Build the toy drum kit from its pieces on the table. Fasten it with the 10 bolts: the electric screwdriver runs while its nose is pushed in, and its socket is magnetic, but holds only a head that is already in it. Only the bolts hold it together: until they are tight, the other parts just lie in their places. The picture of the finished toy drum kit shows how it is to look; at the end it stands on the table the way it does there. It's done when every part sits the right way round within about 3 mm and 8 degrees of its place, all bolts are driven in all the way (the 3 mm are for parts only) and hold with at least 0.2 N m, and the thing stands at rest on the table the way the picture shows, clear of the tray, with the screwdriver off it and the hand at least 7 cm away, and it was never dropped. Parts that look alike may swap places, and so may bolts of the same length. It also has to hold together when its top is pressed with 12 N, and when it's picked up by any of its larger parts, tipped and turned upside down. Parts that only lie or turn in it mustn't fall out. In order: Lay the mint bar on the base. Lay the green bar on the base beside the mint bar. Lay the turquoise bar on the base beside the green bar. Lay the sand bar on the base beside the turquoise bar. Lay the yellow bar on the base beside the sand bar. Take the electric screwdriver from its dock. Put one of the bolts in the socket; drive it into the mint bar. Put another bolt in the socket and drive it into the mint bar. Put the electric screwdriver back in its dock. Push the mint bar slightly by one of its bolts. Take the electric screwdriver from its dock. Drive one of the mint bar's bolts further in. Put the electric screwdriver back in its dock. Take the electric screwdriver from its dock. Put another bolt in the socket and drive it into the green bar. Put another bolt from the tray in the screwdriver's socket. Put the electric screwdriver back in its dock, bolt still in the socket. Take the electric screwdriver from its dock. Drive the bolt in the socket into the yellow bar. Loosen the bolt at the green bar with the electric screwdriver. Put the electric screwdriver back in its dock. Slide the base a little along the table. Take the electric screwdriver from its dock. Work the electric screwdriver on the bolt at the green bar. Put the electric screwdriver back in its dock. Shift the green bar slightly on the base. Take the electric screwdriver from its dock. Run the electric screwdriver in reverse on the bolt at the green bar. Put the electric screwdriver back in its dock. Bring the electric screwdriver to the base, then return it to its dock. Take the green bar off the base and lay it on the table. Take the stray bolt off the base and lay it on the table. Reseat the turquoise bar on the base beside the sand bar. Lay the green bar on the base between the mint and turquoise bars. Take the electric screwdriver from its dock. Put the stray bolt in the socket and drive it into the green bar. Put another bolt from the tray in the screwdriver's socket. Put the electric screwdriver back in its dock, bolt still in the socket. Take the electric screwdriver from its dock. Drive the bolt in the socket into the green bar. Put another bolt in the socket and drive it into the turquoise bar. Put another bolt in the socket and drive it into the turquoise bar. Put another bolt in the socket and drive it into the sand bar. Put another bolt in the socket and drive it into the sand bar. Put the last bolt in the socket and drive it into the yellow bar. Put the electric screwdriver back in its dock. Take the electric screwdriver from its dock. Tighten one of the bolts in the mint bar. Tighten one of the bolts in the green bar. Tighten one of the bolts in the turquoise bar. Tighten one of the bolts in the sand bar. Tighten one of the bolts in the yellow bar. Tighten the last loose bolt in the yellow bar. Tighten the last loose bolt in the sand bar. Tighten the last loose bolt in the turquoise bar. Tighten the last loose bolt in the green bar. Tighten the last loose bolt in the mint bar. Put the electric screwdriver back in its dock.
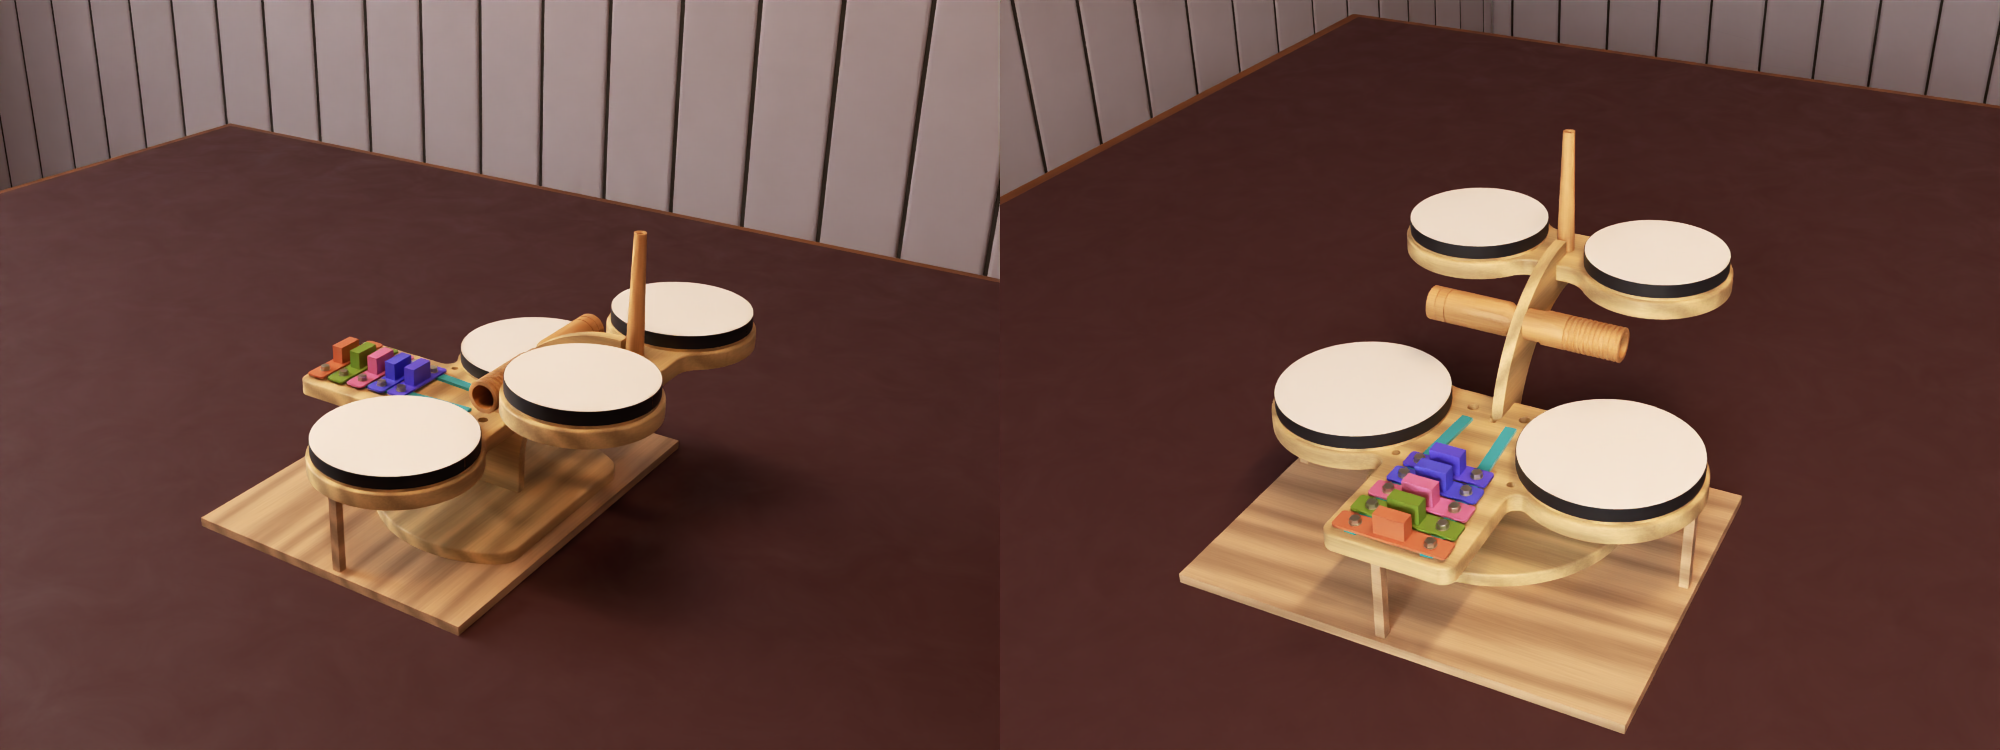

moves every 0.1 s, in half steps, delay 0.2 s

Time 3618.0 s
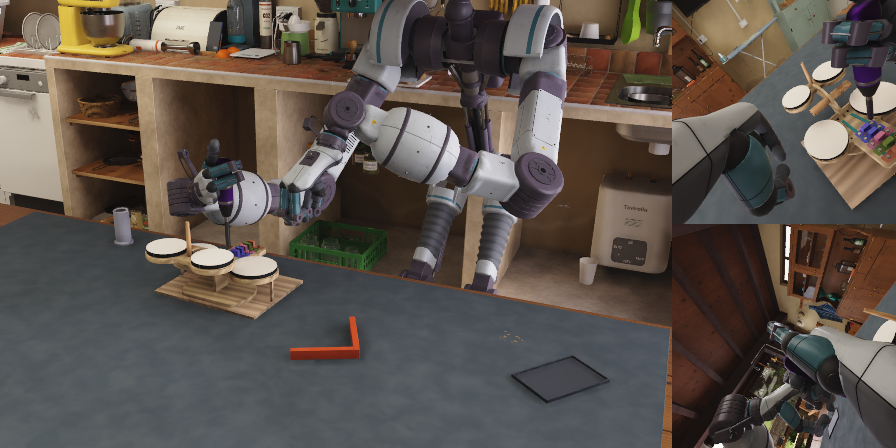C521 R454626660592462492485484403000t589615598i531547596m507538576e481677773 L481652639500600500562500579000t524456634i527428635m509446593e606638662

R500510500
R502508501
R502508501
R501510503
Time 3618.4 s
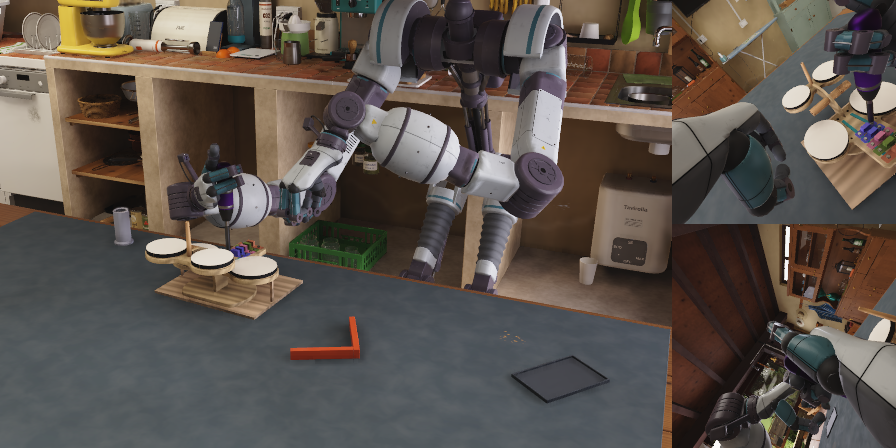C521 R454628660592462492485483403000t589615598i531547596m507538576e481677773 L481652639500600500562500579000t524456634i527428635m509446593e606638662

R500514500
R500516500
R500514500
hold
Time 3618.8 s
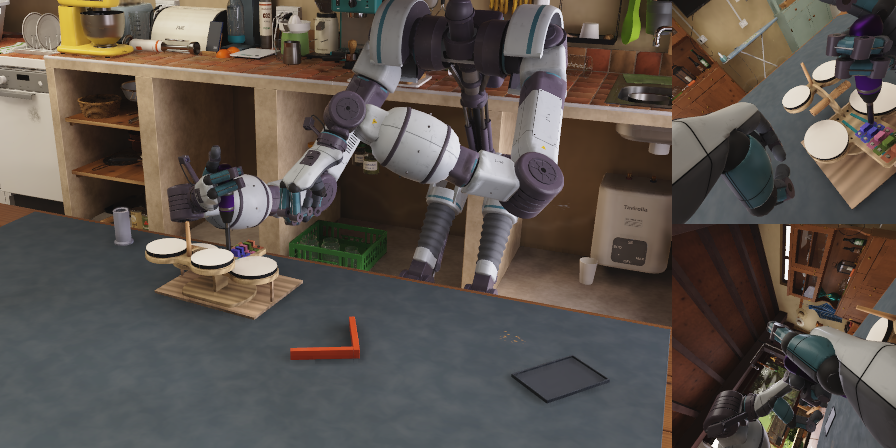C521 R454629660593463492485483403000t590615598i531547596m507538577e481677773 L481652640500600500562500579000t524456634i527428635m509446593e606638662

R498512499
hold
R496514498
hold
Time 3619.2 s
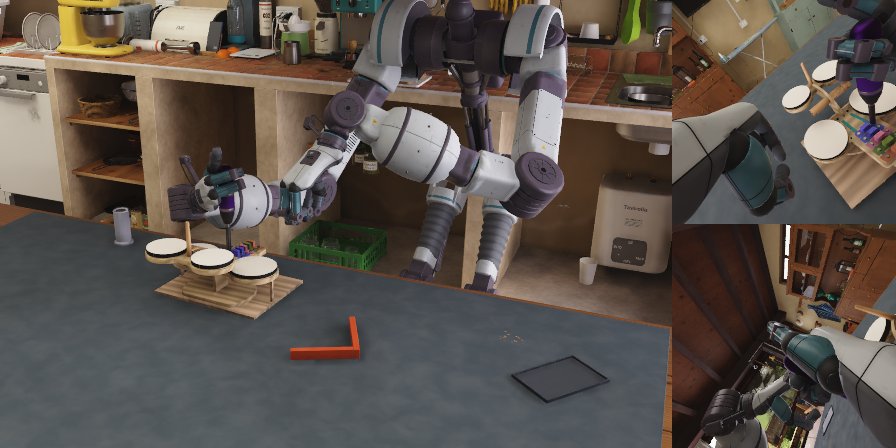C521 R455630660593464492485483403000t590615598i531547596m507538577e481678774 L481652640500600500562500579000t524456634i527428635m509446593e606638662

hold
hold
R497510501
hold
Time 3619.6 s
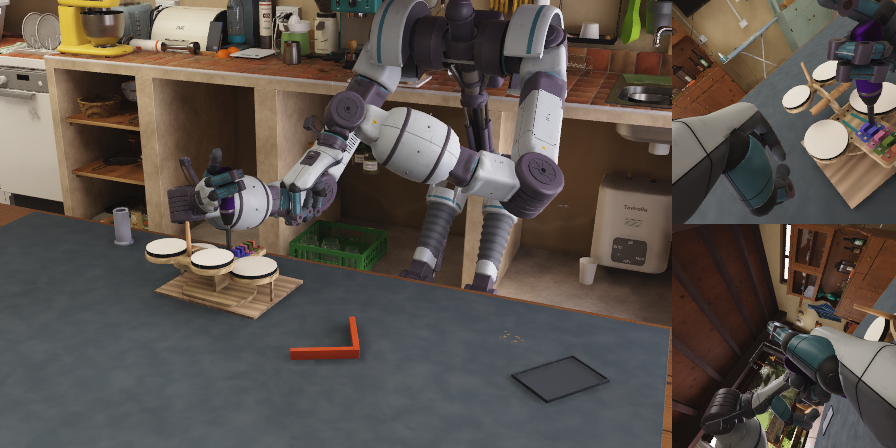C521 R455631660593464492485483403000t590615598i531547596m507539577e481678774 L481652640500600500562500579000t524456634i527428635m509446593e606638662

R496510498
R496510498
hold
R496508498
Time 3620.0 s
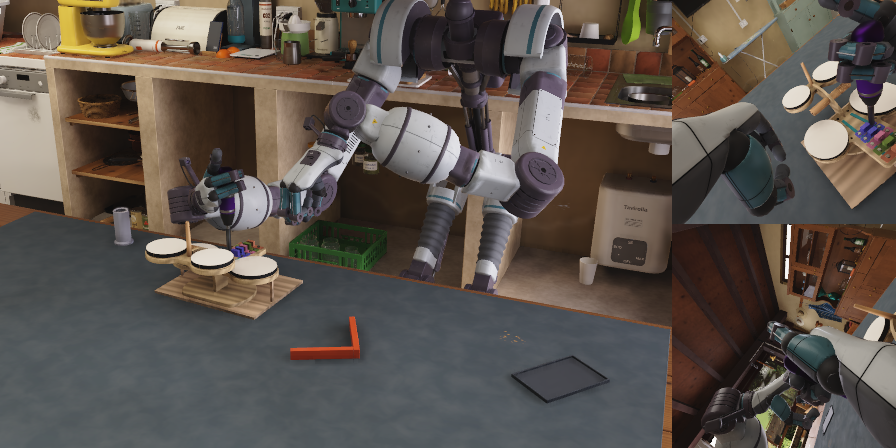C521 R455631660593464493485483403000t590615598i531547596m507539577e481678774 L481652640500600500562500579000t524456634i527428635m509446593e606638662

hold
hold
hold
hold
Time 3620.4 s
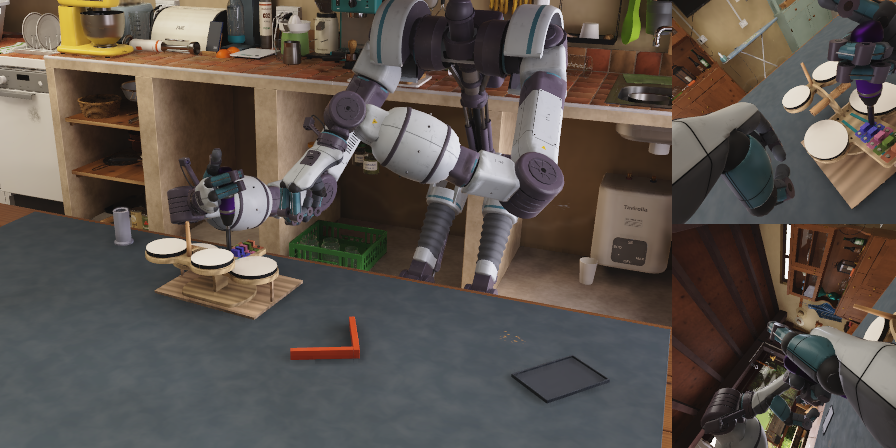C521 R454631660593464492485483403000t590615598i531547596m507539577e481678774 L481652640500600500562500579000t524456634i527428635m509446593e606638662

hold
hold
R496504500
R496500500501502498500
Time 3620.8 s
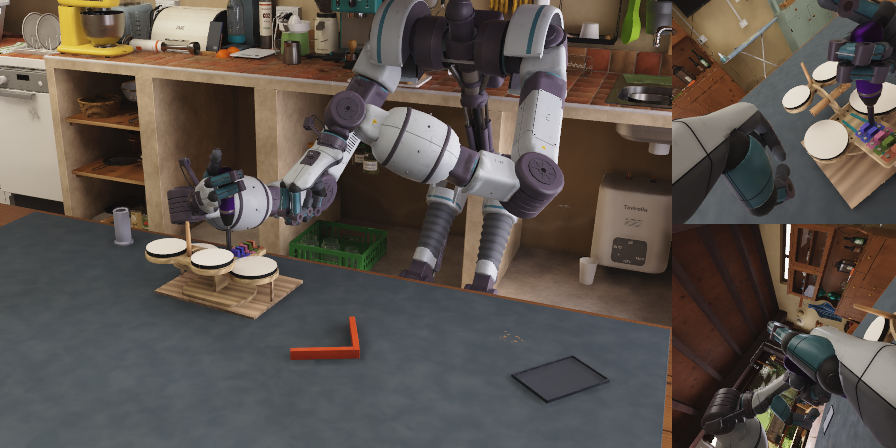C521 R454631660593464493486483403000t590615598i531547596m507538577e481678773 L481652640500600500562500579000t524456634i527428635m509446593e606638662

R496498498501504498500
R499498497501508498500
R497500501501500498500
R497500505500490500500
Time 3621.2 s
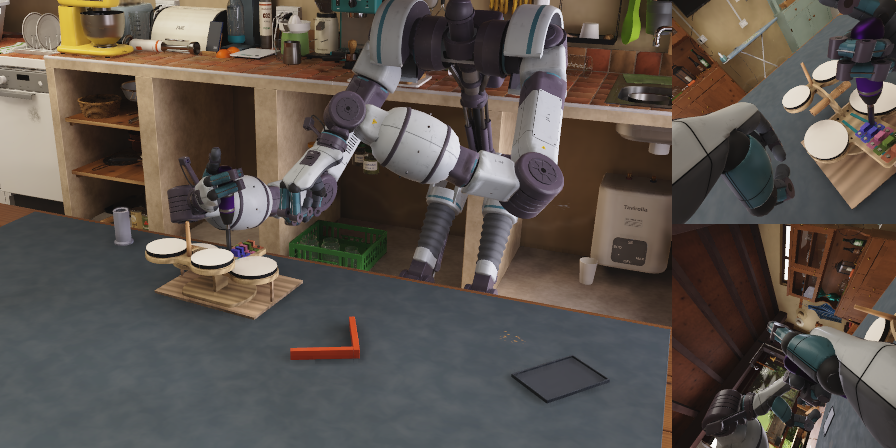C521 R454630660592463490483483403000t589615598i531547596m507538577e482678774 L481652639500600500562500579000t524456634i527428635m509446593e606638662

R497498501500496500500
R499498497502508501500
R501496498502504501500
R501494503499492502500
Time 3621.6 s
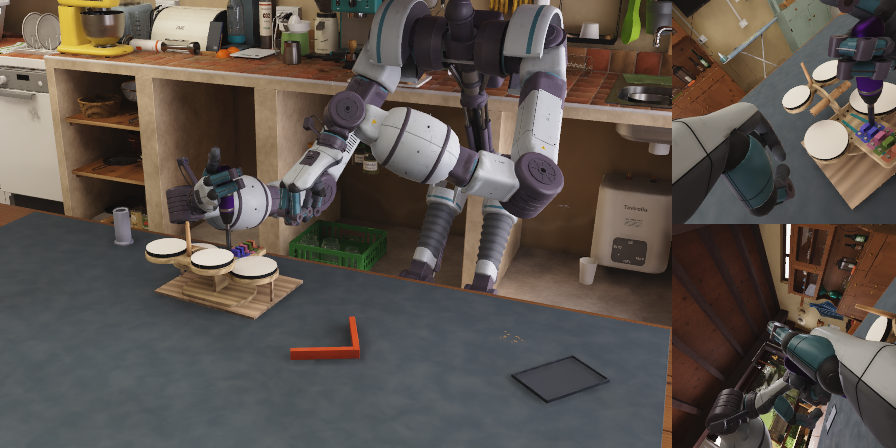C521 R454630660592462491484483403000t589615598i531547596m507539577e482678774 L481652639500600500562500579000t524456634i527428635m509446593e606638662

R500494500499494502500
R501494498501506503500
R501496498
R502494501499500502500
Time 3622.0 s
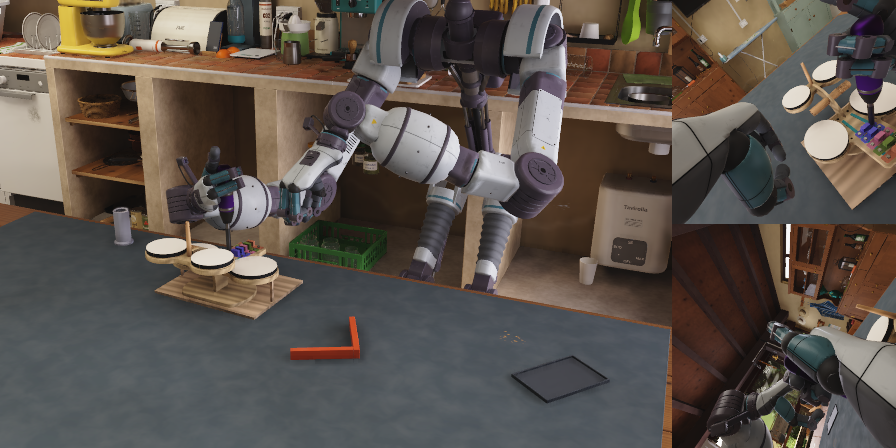C521 R454629660592462493486483402000t589615598i531547596m507538577e482678773 L481652639500600500562500579000t524456634i527428635m509446593e606638662

hold
hold
hold
hold
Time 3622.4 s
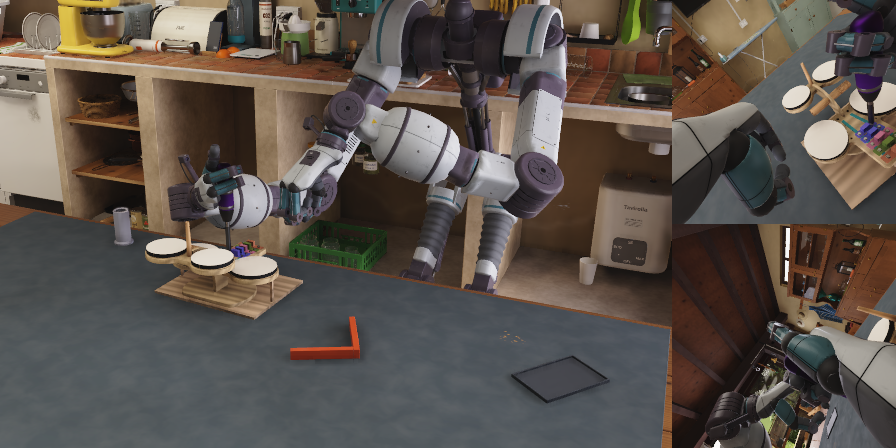C521 R454628660592462492485483403000t589615598i531547596m507538576e482678773 L481652639500600500562500579000t524456634i527428635m509446593e606638662

hold
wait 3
R499498502
R499494502
R502488505
